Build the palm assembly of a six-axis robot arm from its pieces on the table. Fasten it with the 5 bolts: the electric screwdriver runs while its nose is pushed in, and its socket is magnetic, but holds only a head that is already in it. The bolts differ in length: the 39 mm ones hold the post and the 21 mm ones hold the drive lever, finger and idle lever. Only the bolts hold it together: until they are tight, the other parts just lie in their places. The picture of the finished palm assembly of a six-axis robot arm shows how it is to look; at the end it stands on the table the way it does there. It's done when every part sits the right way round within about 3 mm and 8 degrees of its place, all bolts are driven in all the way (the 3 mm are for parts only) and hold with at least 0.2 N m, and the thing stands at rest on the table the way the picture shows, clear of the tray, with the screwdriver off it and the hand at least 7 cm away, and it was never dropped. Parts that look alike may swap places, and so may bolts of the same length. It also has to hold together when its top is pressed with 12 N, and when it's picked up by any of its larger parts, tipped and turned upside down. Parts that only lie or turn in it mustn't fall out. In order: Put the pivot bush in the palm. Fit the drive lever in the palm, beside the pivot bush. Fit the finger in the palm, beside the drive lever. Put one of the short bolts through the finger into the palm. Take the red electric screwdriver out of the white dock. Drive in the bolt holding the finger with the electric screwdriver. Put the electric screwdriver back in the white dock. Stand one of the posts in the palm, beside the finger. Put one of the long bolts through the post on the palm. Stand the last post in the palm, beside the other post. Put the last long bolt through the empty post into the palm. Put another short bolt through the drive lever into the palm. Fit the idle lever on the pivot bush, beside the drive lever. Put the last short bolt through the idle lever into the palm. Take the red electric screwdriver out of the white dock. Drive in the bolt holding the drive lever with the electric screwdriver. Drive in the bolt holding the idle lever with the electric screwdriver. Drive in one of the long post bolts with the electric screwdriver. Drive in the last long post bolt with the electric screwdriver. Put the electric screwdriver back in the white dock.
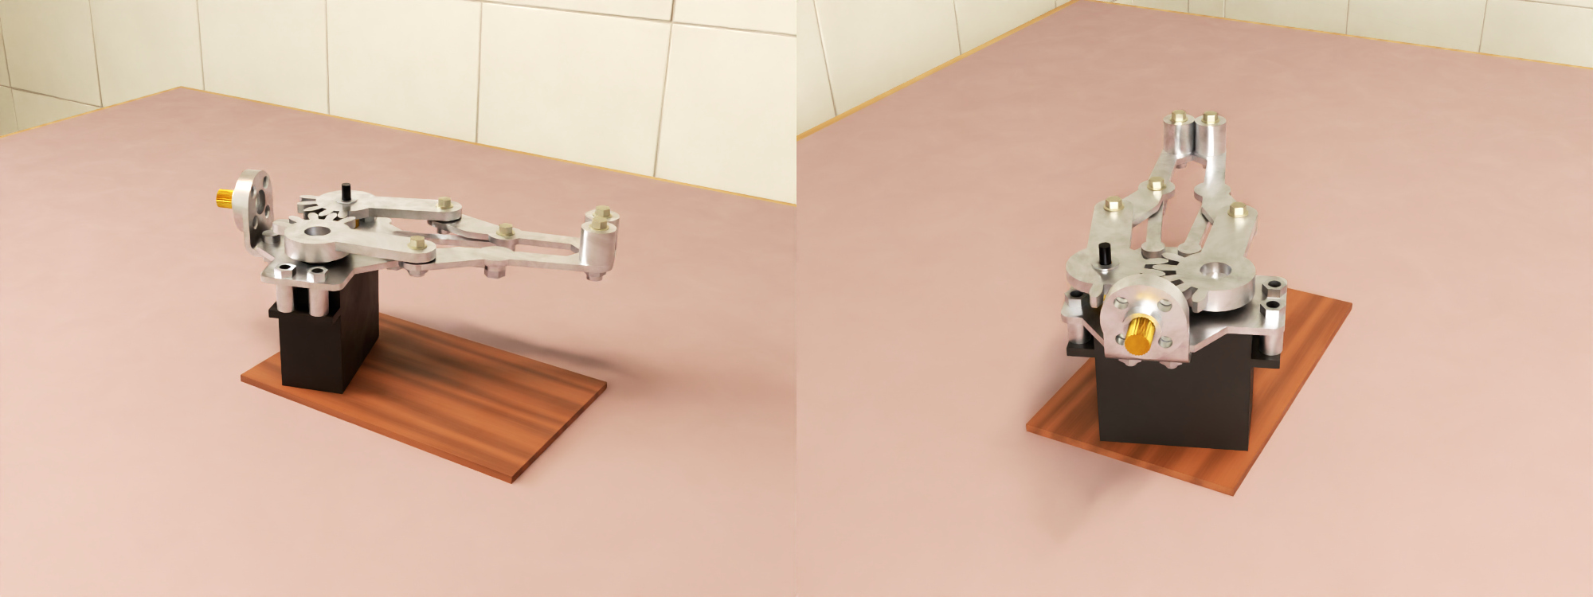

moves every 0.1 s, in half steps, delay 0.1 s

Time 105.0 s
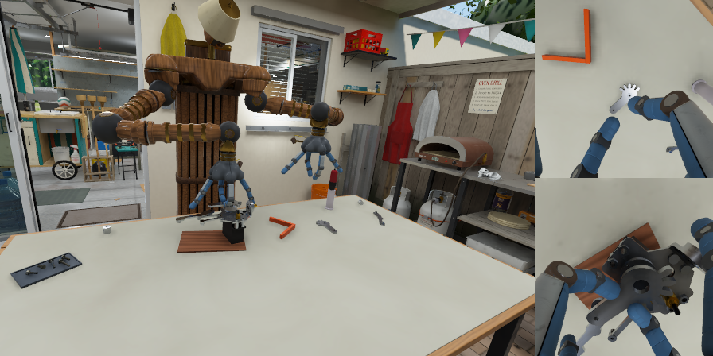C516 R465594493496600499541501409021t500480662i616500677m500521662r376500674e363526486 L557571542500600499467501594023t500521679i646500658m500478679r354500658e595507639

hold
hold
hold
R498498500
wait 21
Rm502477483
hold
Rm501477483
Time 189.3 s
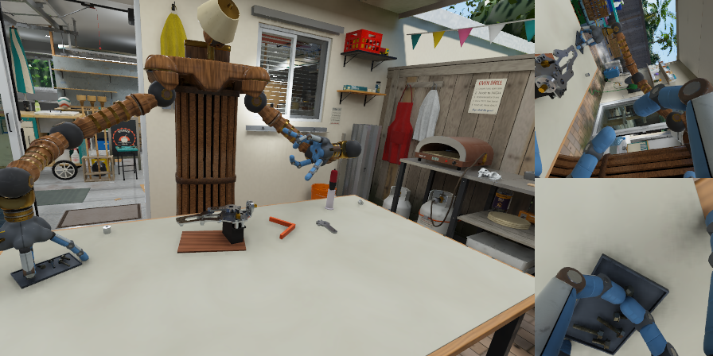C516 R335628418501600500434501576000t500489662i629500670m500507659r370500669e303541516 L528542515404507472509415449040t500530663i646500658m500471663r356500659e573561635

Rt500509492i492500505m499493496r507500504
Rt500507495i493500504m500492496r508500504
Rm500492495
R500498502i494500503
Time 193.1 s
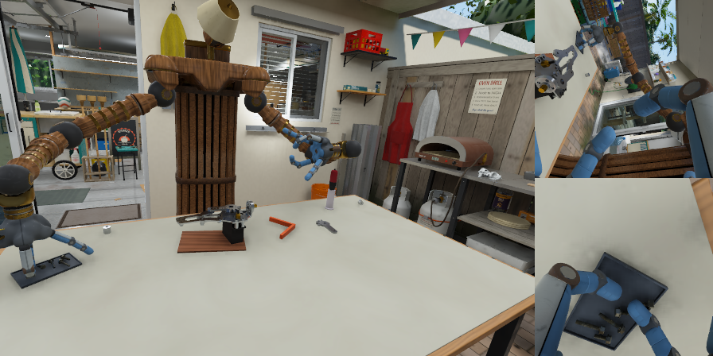C516 R335626418501600500434501576018t500483663i646500657m500521665r354500657e302540516 L528542515404507472509415449040t500530663i646500658m500471663r356500659e573561635

R500482502t500499500m500499498
R500480502t500493500m500505499
R502478501t500488500m500511499
R505476505t500485502m500516503
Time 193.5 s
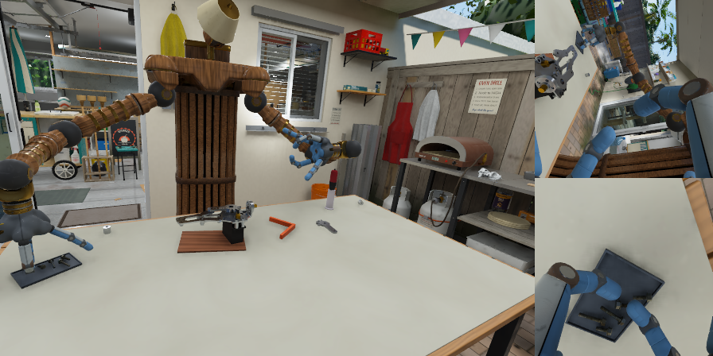C516 R335622418501600500434501575020t500480663i646500657m500520663r354500657e301539516 L528542515404507472509415449040t500530663i646500658m500471663r356500659e573561635

R512474507t500485508m500518511e499486494
R517472510t500483516m500518516
R519474512t500482513m500518512
R520476514t500482507m500517506
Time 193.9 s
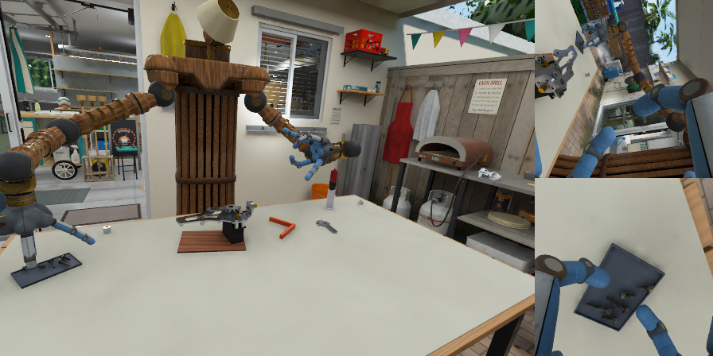C516 R337617418501600500434501576054t500463668i646500657m500538670r354500657e300537516 L528542515404507472509415449040t500530663i646500658m500471663r356500659e573561635

R517476512t500482501m500517501
R515480511t500483499m500518500
R513484509t500485500m500516500
R510488508t500491500
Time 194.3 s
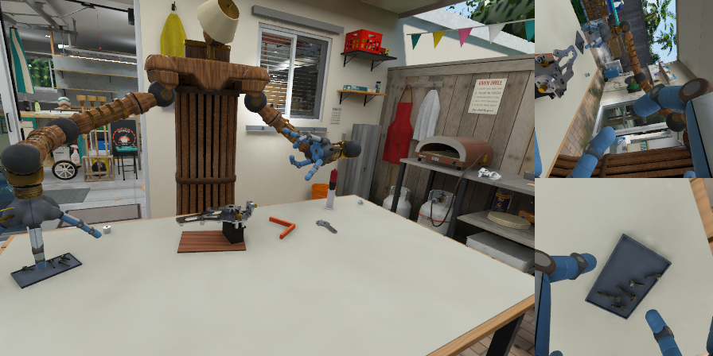C516 R341612421501600500434501575105t500437679i646500657m500562679r354500657e299536517 L528542515404507472509415449040t500530663i646500658m500471663r356500659e573561635

R508490506
hold
R500496502
hold
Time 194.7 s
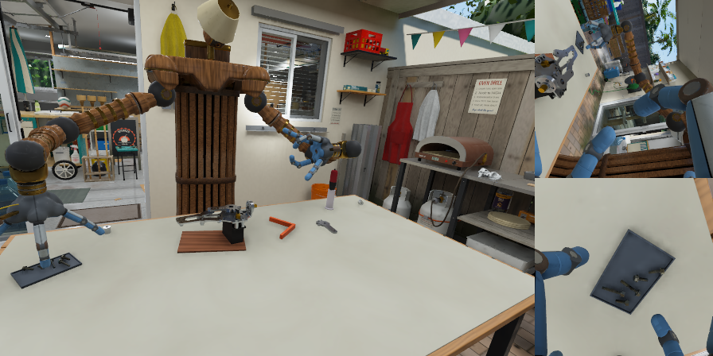C516 R343610422501600500434501576124t500428679i646500657m500572679r354500657e298536517 L528542515404507472509415449040t500530663i646500658m500471663r356500659e573561635

hold
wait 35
R500496502t500503500m500497500
R496482501t500509500m500492500e498486492
R494468500500496500500t500512500m500488500
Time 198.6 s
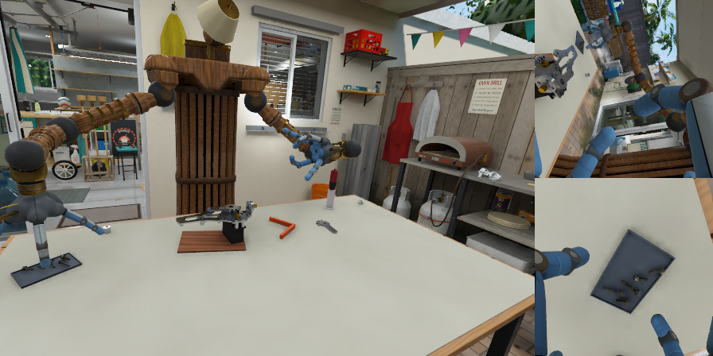C516 R343609422501600500434501576121t500430679i646500657m500571679r354500657e298536517 L528542515404507472509415449040t500530663i646500658m500471663r356500659e573561635

R492474500500476500500t500512500m500488500
R494488501500454500500t500512500m500488500
R494496500500444500500t500512500m500488500e499482494
R494498500500440500500t500512498m500487499
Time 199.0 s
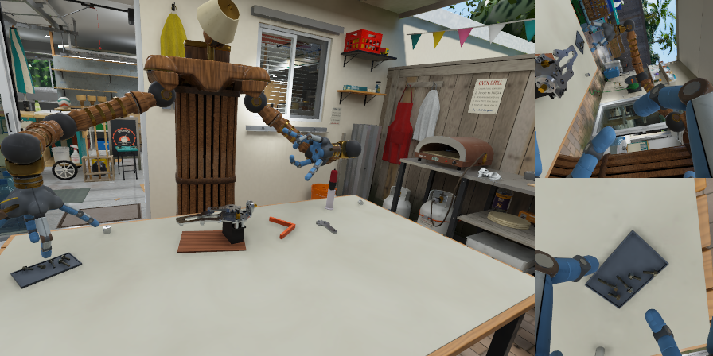C516 R342605421501600500418501558091t500446679i646500657m500556679r354500657e297532516 L528542515404507472509415449040t500530663i646500658m500471663r356500659e574561635

R492498502500438500500t500512493m500487495
R494498501500440500500t500511490m500488490e499486494
R494498500500440500500t500510488m500489487
R494500500500440500500t500512491m500489489
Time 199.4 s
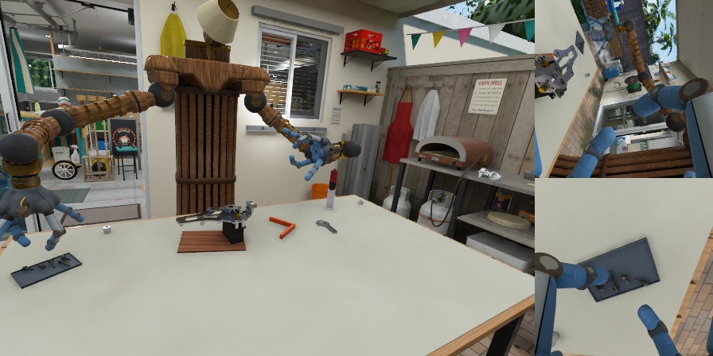C516 R340605421501600501401501514058t500461670i646500657m500539671r354500657e295528516 L528542515404507472509415449040t500530663i646500658m500471663r356500659e574561635

R494500501500440500500t500509495m500489494e501486496
R496500501500440500500t500506498m500489498
R496500501498440500500m500489499
R497502503500440500500t500502499m500494499e501490496
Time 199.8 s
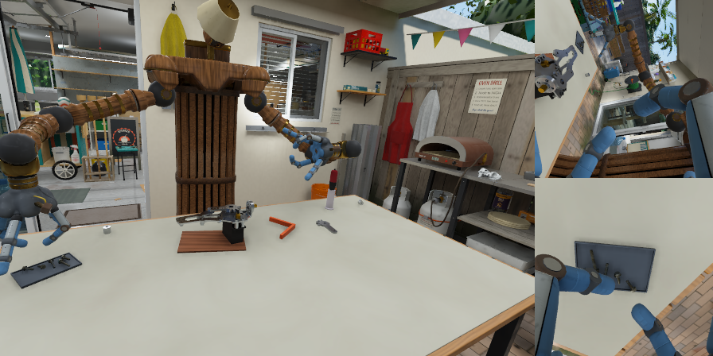C516 R339606421500600501406500467034t500472663i646500657m500526664r354500657e295525516 L528542515404507472509415449040t500530663i646500658m500471663r356500659e573561635

R496500501500440500500t500503500m500494500
R496500499500440500500t500504500m500495500
R496502501500440500500t500505500m500496500e502490493
R496500501500440500500t500505500
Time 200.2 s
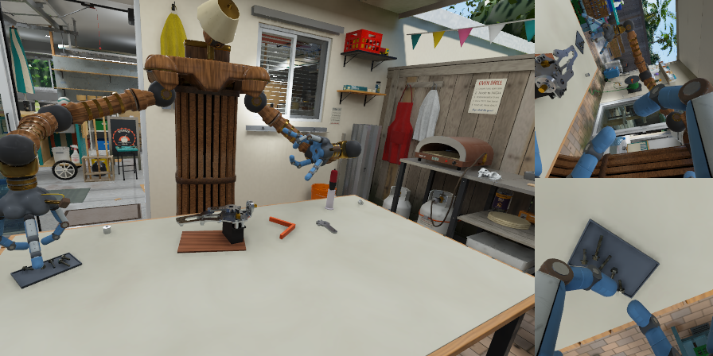C516 R338607421500600501431500428023t500476663i646500657m500519663r354500657e294524515 L528542515404507472509415449040t500530663i646500658m500471663r356500659e573561635

R496500501500440500500t500505500
R496502501500440500500t500501499i499500501m500498498e505492495
R496502501500440500500t500502497i496500504m500494496r503500503
R496500501500440500500t500502500i500500501m500501500r499500500
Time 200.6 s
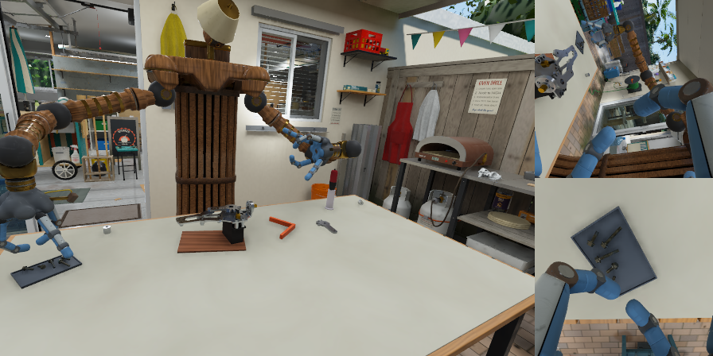C516 R337607420499600500472500404017t500480662i646500657m500517662r354500657e294522515 L528542515404507472509415449040t500530663i646500658m500471663r356500659e573561635

R496500501500440500500e502494493
R496500501500440500500m500503502r499500499
R496500501500440500500i501500499
R496500501500440500500e505492495
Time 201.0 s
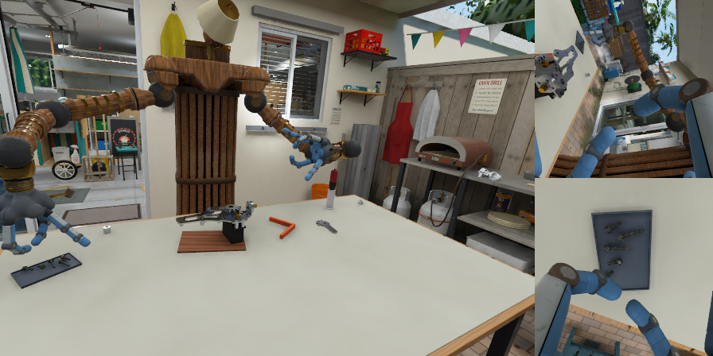C516 R337608420499600500519500402015t500482663i645500659m500518662r354500658e294520515 L528542515404507472509415449040t500530663i646500658m500471663r356500659e574562635

R496500501500438500500
R498500500500438500500
R499502502500440500500i502500498e505494495
R497500503500440500500
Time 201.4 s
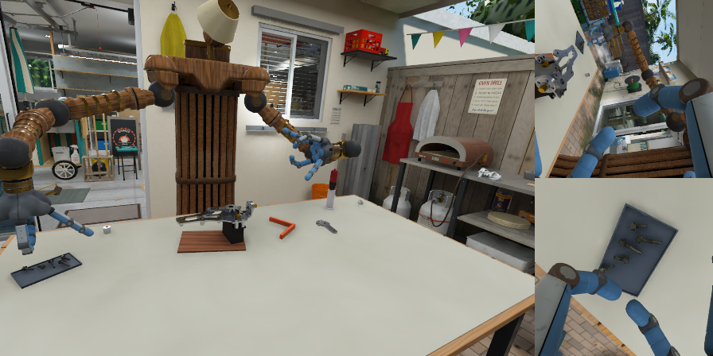C516 R336608420499600500562500421015t500482663i644500659m500518663r354500657e294519514 L528542515404507472509415449040t500530663i646500658m500471663r356500659e573561635

R494500501498440500500
R496500499498440500500e505494495
R496500501500440500500
R496500501500440500500
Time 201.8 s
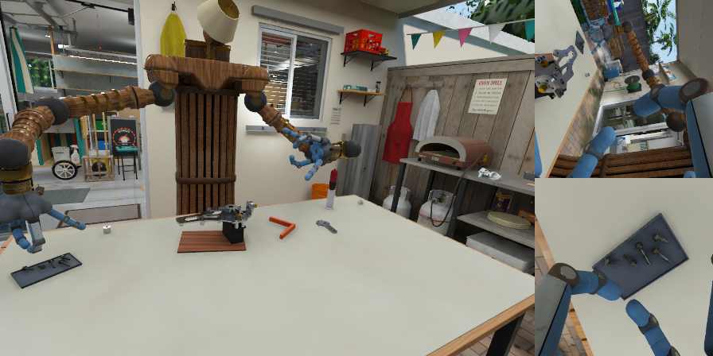C516 R335609420499600499588500453015t500482663i644500659m500518663r354500657e293517514 L528542515404507472509415449040t500530663i646500658m500471663r356500659e573561635

R496502501500440500500e504496493
R496502501500440500500
R496502501500440500500
R496500501500440500500
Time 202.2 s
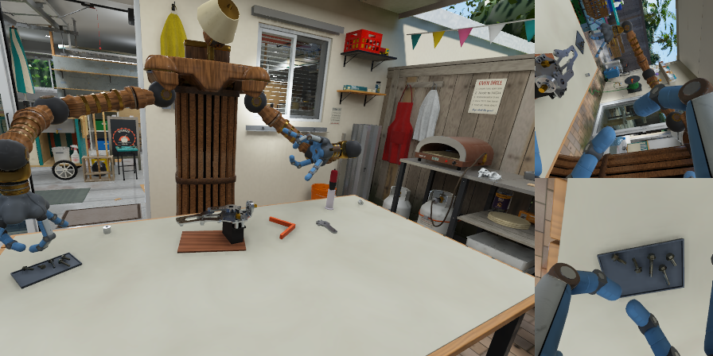C516 R334610420500600499600500504015t500482663i644500659m500518663r354500657e294516514 L528542515404507472509415449040t500530663i646500658m500471663r356500659e574561635

R496500501498440500500e505494495
R496502501498440500500
R496502501500440500500
R497502503500440500500e506498492
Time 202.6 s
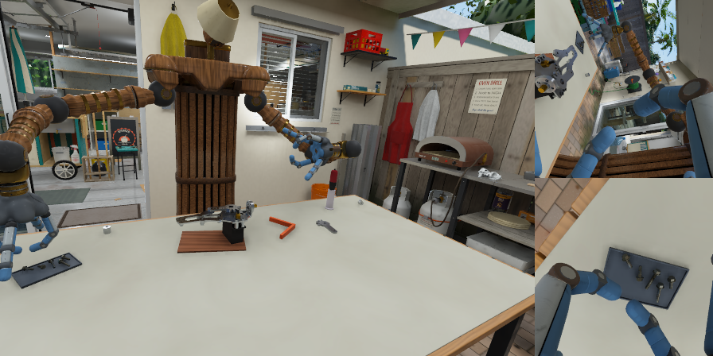C516 R333611419500600499587500549015t500482663i644500659m500518663r354500657e294515513 L528542515404507472509415449040t500530663i646500658m500471663r356500659e573561635

R496502501500440500500
R496502501500440500500
R496502501500440500500
R496502501498440500500e504496493
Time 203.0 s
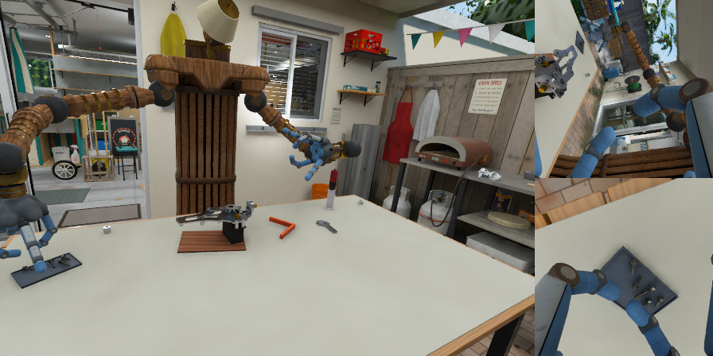C516 R332612419501600500555500584015t500482663i644500659m500518663r354500657e294515513 L528542515404507472509415449040t500530663i646500658m500471663r356500659e573561635

R496502501498440500500
R496502499500440500500
R494504501500442500500
R496506501500450500500e507500494
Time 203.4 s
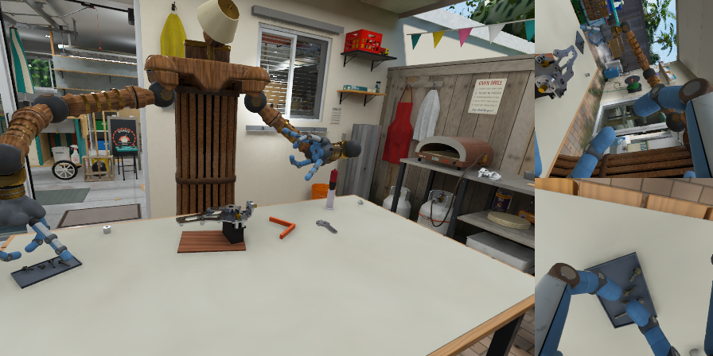C516 R331613419501600500511500599015t500482663i644500659m500518663r354500657e294515513 L528542515404507472509415449040t500530663i646500658m500471663r356500659e574561635

R494514500500470500500
R494522500500488500500
R496518501
hold
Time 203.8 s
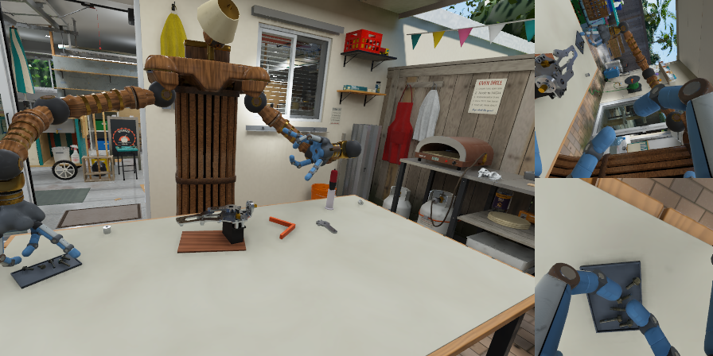C516 R330617418501600500491500600015t500482663i644500659m500518663r354500657e295516512 L528542515404507472509415449040t500530663i646500658m500471663r356500659e574561635

hold
hold
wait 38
R500502506
R497514513498498500500
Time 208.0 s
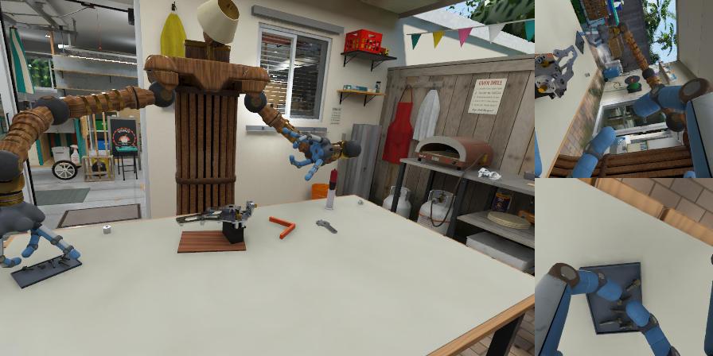C516 R330617418501600500491500600015t500482663i644500659m500518663r354500657e295517512 L528542515404507472509415449040t500530663i646500658m500471663r356500659e574561635

R496522517498496500500
R496524517500496500500
R498522515500496500500
R497520513500496500500
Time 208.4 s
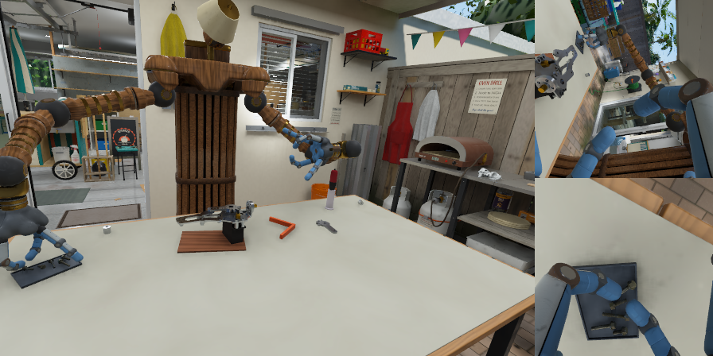C516 R329622421501600500489501599015t500482663i644500659m500518663r354500657e294519514 L528542515404507472509415449040t500530663i646500658m500471663r356500659e574561635

R498516509e506506499
R499514504
R500512502
R500512502
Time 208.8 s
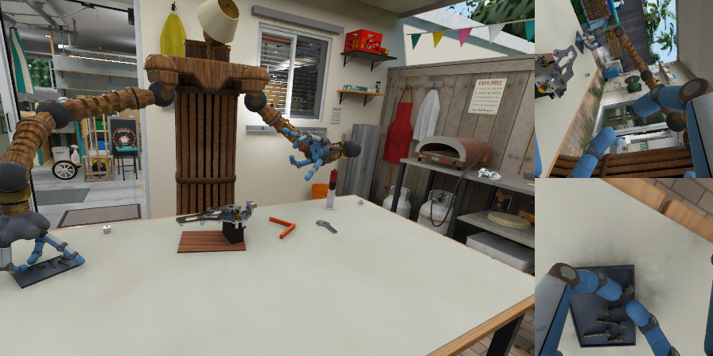C516 R328626423501600500487500599015t500482663i644500659m500518663r354500657e294521515 L528542515404507472509415449040t500530663i646500658m500471663r356500659e573561635

R500508502
R500504502
hold
Rt500504500i502500498m500496501
Rt500505500
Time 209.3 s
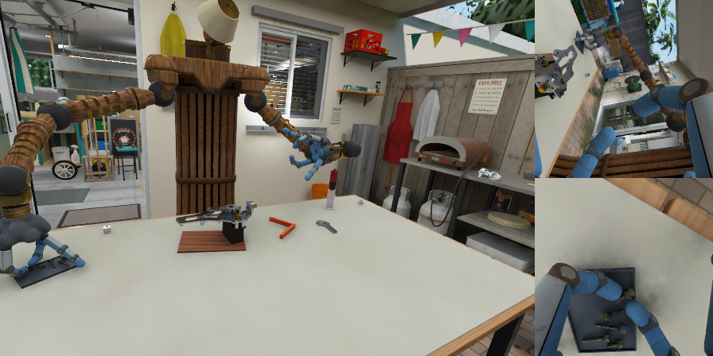C516 R329628423501600500487500599015t500482663i644500659m500517662r354500657e294522515 L528542515404507472509414449040t500530663i646500658m500471663r356500659e573561635

Rt500505500m500496501
Rt500505500m500496500
Rt500505500m500496500
Rt500505500m500496500
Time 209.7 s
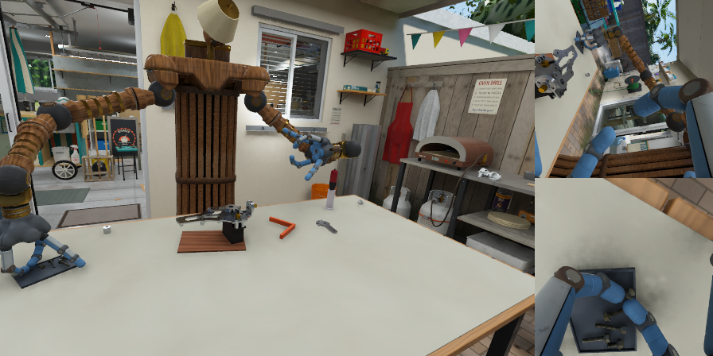C516 R329628423501600500487500599004t500488663i643500660m500512662r354500657e294522515 L528542515404507472509415449040t500530663i646500658m500471663r356500659e573561635

Rt500502500m500496501
R499500502t500502497i502500498m500497497r501500501
Rt500503497i499500500m500496496r505500505
Rt500505497i499500501m500494496r507500506
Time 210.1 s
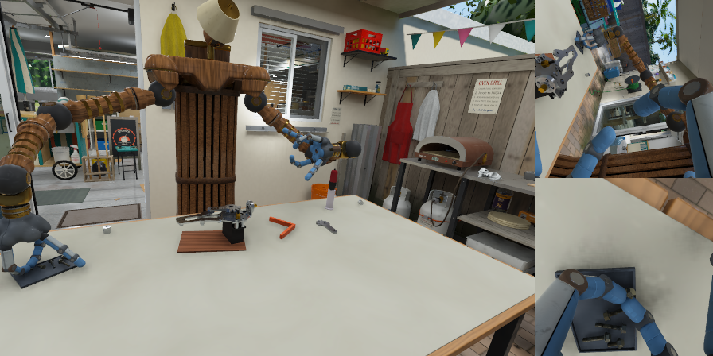C516 R329628423501600500487500599000t500491663i643500660m500509663r354500658e294522515 L528542515404507472509414449040t500530663i646500658m500471663r356500659e573561635

Ri499500501r507500506
Rt500505497i499500500m500493496
Rt500506496i498500502m500492495r505500504
Rt500506495i497500502m500491493r505500503
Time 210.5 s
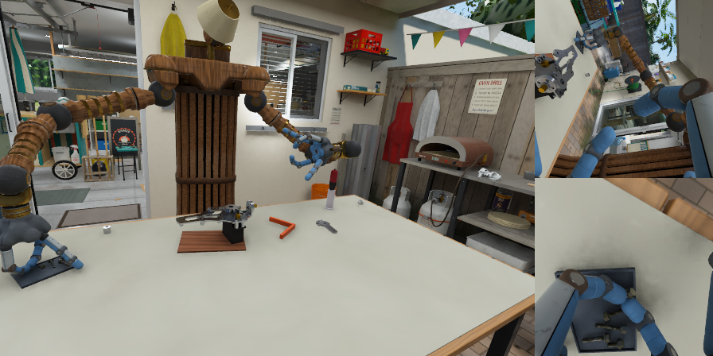C516 R329628423501600500487500599000t500491663i640500663m500510663r361500664e294522515 L528542515404507472509415449040t500530663i646500658m500471663r356500659e573561635

Rt500507495i493500505m500490493r504500503
Rt500507494i494500504m500489492r505500503
R500496502t500508494i493500504r506500504
R500492502i494500504m500488491
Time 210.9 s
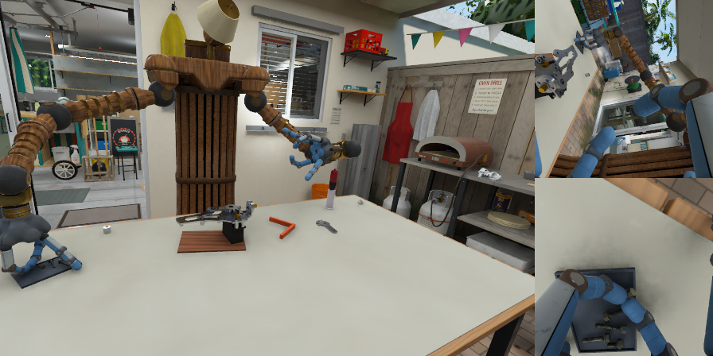C516 R329628423501600500487500599000t500491663i633500668m500510663r367500668e294522515 L528542515404507472509415449040t500530663i646500658m500471663r356500659e573561635

R499488502t500509493i492500504m500487490r506500504
R499484502i492500505r506500503
R500482502t500509493i493500504m500486489r505500503
R500482502i493500503r505500502
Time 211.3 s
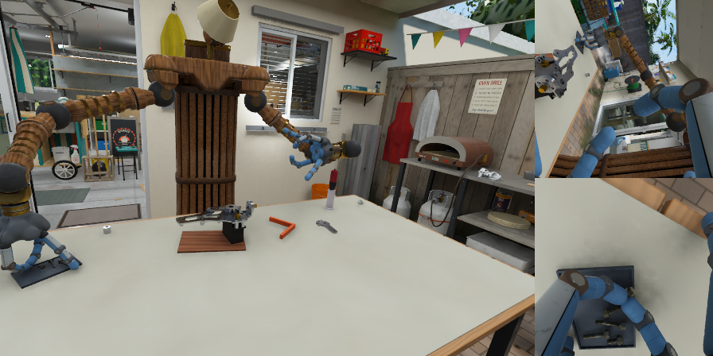C516 R328626423501600500487501599000t500492663i624500673m500509663r374500673e294521515 L528542515404507472509415449040t500530663i646500658m500471663r356500659e573561635

R500484502m501485488r505500503
R500488502i496500502r505500502
Rr505500502
Rr503500501
